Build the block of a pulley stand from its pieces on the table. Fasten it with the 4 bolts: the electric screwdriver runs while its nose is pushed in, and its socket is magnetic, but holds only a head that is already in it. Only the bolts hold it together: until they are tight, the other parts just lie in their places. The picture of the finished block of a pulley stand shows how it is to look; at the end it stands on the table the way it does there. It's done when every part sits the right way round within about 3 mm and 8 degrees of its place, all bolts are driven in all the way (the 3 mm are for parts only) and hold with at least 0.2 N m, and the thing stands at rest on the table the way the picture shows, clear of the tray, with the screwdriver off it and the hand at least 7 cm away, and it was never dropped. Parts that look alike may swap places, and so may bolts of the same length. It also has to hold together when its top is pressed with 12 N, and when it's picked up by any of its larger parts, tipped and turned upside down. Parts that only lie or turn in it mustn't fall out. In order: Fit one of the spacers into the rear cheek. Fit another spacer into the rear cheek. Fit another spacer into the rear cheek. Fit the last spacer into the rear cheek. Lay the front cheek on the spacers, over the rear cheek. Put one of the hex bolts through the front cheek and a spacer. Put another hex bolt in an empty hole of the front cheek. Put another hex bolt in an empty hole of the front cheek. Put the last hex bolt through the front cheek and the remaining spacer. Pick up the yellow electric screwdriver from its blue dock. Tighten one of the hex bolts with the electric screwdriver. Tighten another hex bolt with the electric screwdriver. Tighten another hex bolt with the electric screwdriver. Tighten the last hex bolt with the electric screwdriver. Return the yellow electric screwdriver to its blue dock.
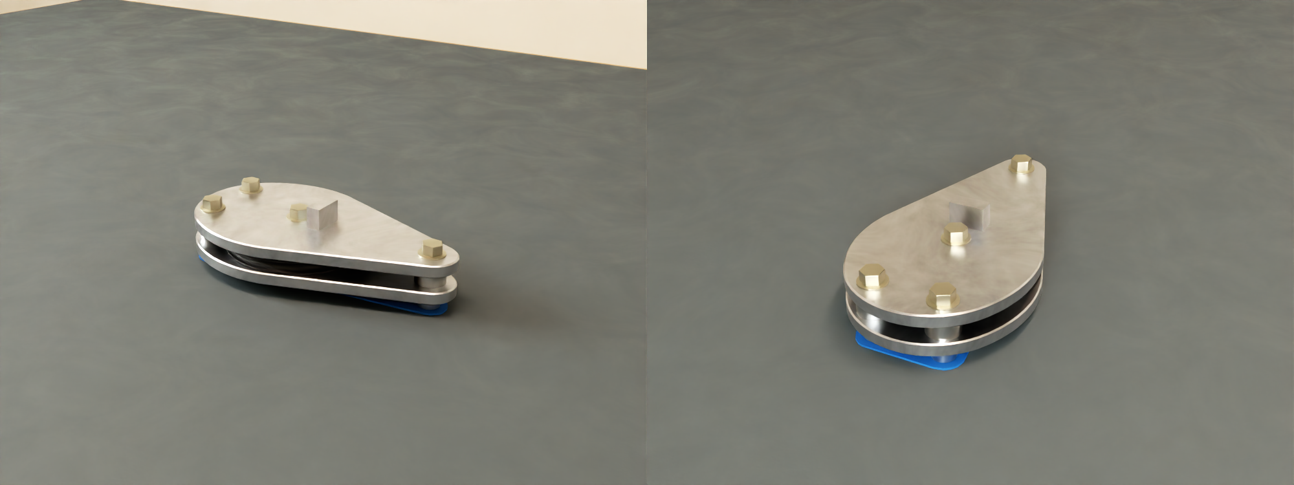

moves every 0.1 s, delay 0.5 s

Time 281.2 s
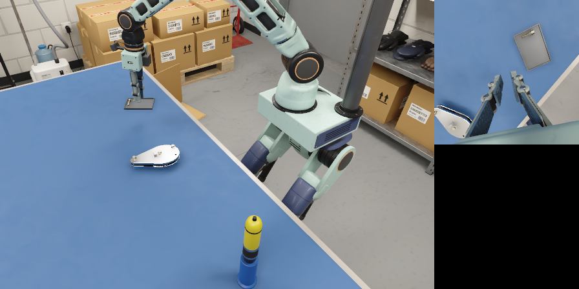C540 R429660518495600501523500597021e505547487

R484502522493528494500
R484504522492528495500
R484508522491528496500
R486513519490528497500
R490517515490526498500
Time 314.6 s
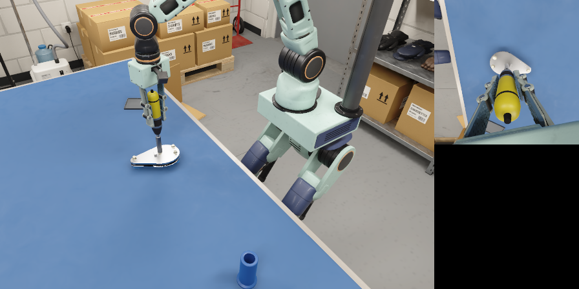C540 R454641455500600500432500426033e532532471

hold
R499500500
R500504500
R501509499
R502509499
R501508500
R500507500
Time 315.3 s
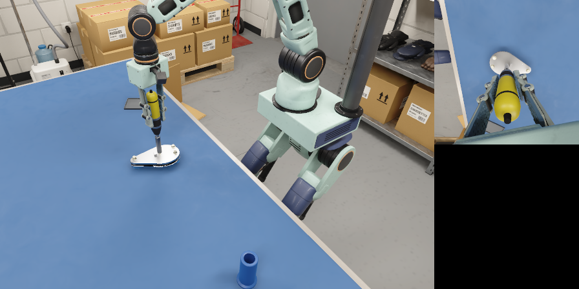C540 R454641455500600500432500426033e531532471

hold
hold
hold
R500507500
R500507500
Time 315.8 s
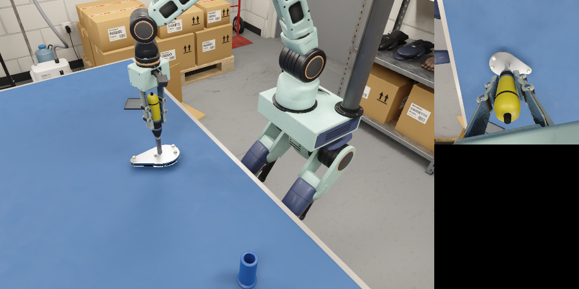C540 R454643455500600500432500426033e530532470

R500507500
hold
R500507500
hold
R500507500
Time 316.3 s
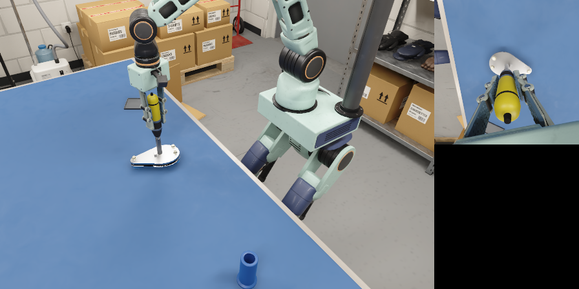C540 R454644455500600500432500426033e530532470

hold
R501507500
R501507500
R500507500
R500507500
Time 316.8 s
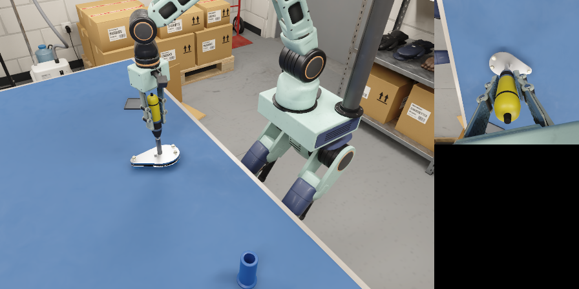C540 R454644455500600500432500426033e530532470

R500507500
hold
R500508500
hold
hold
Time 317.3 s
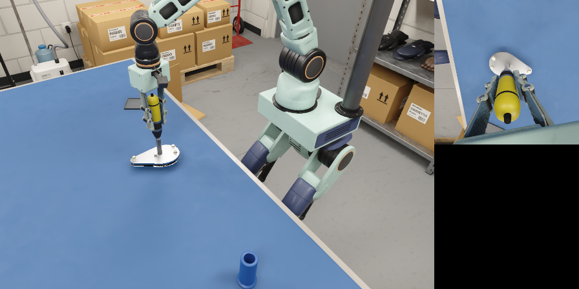C540 R454644455500600500432500426033e530532470

hold
hold
hold
R500507500
hold
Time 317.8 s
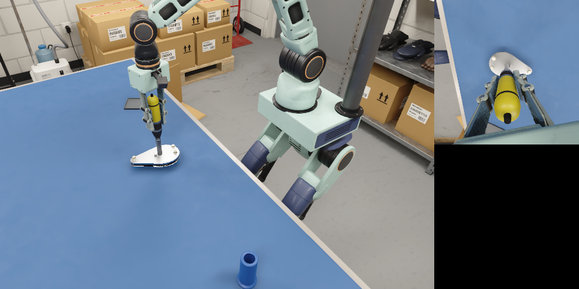C540 R454645455500600500432500426033e530533470

R500507499
hold
hold
hold
hold
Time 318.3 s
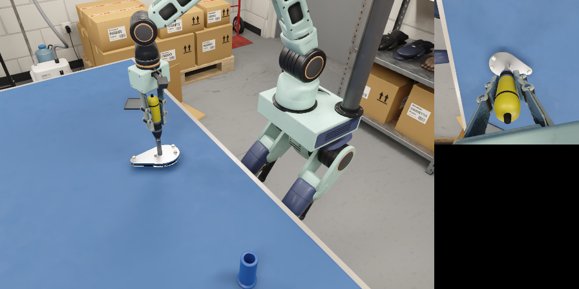C540 R454645455500600500433500426033e530533470

hold
hold
hold
hold
hold
